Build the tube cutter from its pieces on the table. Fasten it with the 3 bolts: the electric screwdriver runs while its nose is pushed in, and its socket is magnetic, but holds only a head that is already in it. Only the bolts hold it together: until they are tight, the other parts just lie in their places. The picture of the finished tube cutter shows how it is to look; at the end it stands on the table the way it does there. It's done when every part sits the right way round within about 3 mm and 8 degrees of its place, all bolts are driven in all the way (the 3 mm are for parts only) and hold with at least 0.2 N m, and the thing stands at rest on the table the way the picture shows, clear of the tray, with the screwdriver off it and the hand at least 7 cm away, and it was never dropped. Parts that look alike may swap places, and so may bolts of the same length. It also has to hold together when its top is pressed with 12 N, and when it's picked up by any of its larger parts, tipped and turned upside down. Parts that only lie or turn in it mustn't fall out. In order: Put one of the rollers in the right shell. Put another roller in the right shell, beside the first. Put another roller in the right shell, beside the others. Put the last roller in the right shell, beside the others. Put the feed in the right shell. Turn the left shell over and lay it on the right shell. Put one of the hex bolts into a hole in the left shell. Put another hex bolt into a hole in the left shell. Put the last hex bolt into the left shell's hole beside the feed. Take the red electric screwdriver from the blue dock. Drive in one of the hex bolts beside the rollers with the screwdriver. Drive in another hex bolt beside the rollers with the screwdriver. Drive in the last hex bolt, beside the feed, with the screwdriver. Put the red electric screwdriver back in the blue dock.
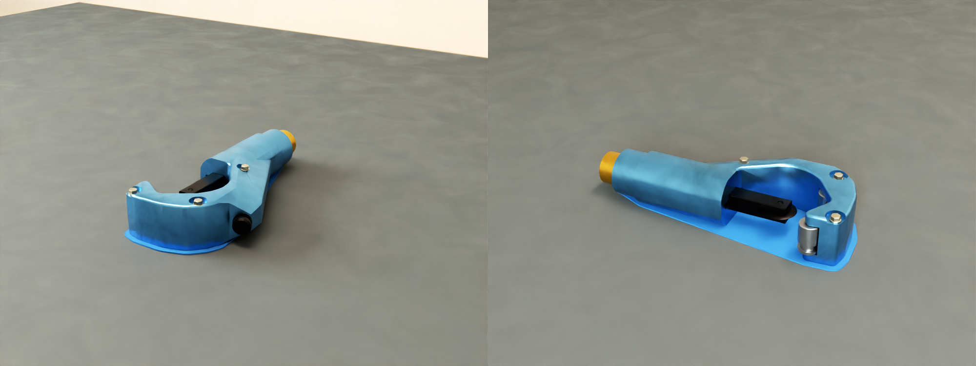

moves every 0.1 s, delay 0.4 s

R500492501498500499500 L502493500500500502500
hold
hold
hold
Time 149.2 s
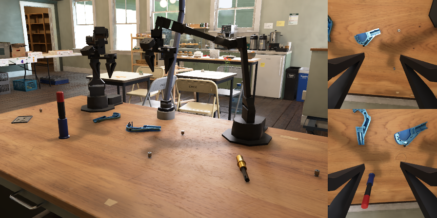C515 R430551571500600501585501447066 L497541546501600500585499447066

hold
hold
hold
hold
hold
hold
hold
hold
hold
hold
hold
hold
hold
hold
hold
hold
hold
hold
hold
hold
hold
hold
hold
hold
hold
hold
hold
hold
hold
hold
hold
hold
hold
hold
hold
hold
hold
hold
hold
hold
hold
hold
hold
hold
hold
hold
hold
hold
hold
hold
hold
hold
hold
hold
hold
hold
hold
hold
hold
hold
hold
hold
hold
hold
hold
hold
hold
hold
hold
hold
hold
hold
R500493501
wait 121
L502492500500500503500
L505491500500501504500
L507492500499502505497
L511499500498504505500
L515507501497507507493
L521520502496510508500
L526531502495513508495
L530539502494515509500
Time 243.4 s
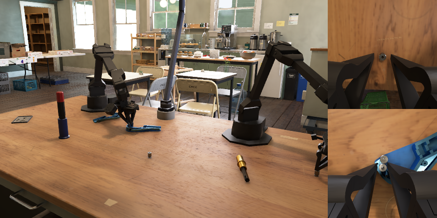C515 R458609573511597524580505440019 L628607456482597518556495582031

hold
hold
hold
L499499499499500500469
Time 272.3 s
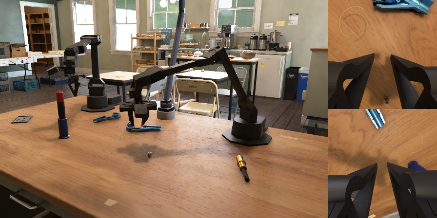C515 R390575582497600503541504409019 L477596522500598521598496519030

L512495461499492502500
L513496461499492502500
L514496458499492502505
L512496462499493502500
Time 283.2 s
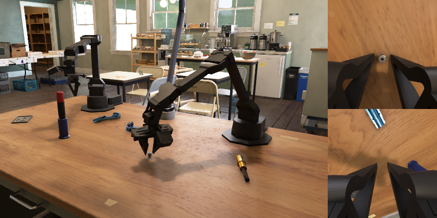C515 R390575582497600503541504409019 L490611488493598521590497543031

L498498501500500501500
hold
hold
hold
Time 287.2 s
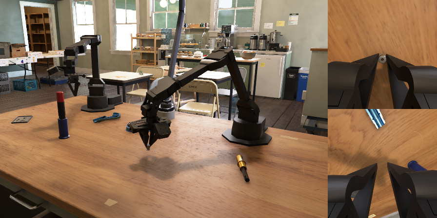C515 R390574582497600503541504409019 L488605493494598520590496544013

L470479568498500504500
L470478568
L471479569499499504500
L473482569500499504500
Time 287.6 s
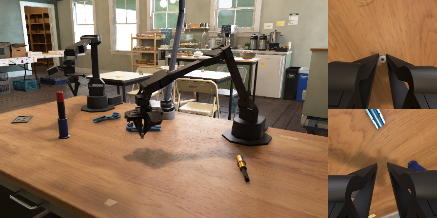C515 R390574582497600503541504409019 L480601514494598518589497546013

L472484569
L473485567500500503500
L475488561500500503500
L480494552
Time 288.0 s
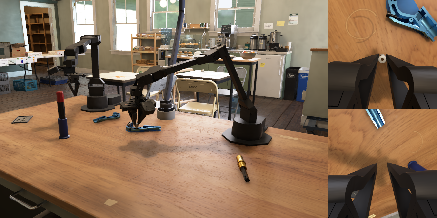C515 R390574582497600503541504409019 L472597535492598517588499547013

L486502537501500502500
L492509523
L494510512
L495508505
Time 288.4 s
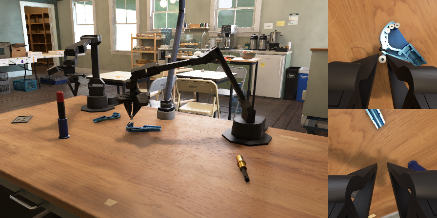C515 R390574582497600503541504409019 L465594555491598517587500548013

L497505503
L498503502
hold
L499499502
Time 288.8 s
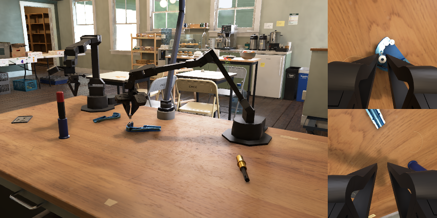C515 R390574582497600503541504409019 L462597564490598517588500548013

hold
hold
hold
hold
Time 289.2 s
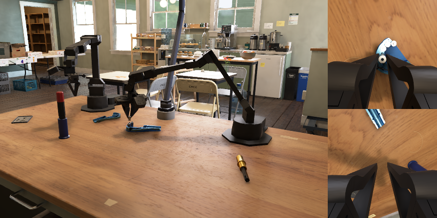C515 R390574582497600503541504409019 L461599564490598517587501549013

R500492499
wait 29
L499498501
L499500501500500501500
L499502501
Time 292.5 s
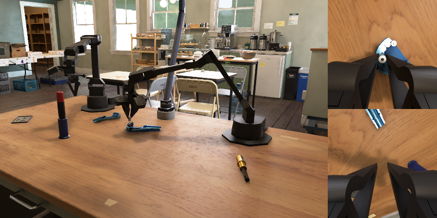C515 R390574582497600503541504409019 L461600564490598517587500549013

L499504502499501501500
L498505502
L498504503
L499503503
L499502503
L499503502
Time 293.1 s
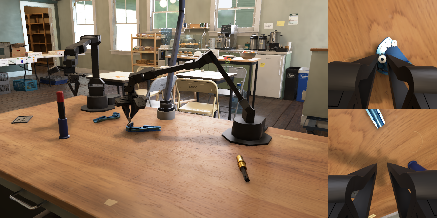C515 R390574582497600503541504409019 L461601564490598517587501549013

L500503502501500500500
L500504501
L500503501
L500502501
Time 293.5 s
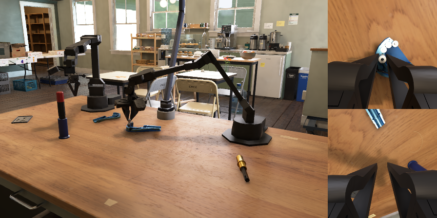C515 R390574582497600503541504409019 L461603565490598516588501548013

L500501501
hold
L500499501500501500500
hold
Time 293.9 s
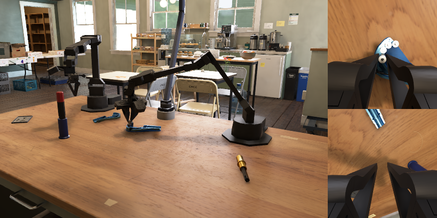C515 R390574582497600503541504409019 L461605565490598517588500548013

hold
hold
hold
hold
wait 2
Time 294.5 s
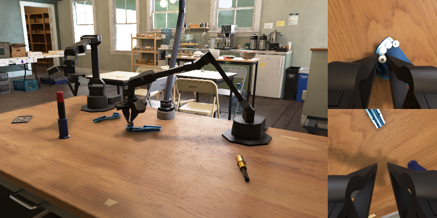C515 R390574582497600503541504409019 L461605565490598517588500548013

L500498501500500500508
L500500501
L500502501
L500503501500500500508
L500504500
L499504500500500501500
L499505499
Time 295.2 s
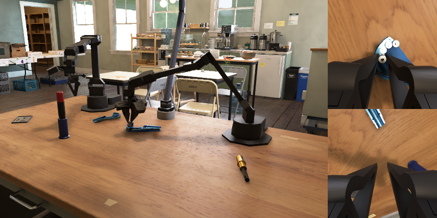C515 R390574582497600503541504409019 L461606565491598517588500548014

L498505500
L498504500501500502500
hold
hold
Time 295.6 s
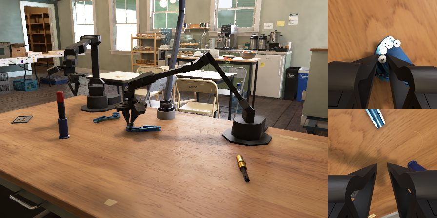C515 R390574582497600503541504409019 L461607565491598517588500548014

L498498499
L498497499500500501515
L498497499500500501505
hold
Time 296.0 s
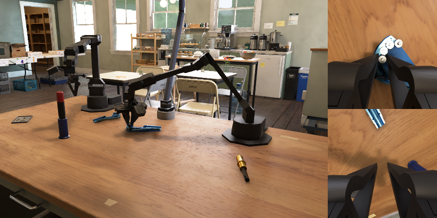C515 R390574582497600503541504409019 L461609565490598517588500548014

hold
hold
hold
hold
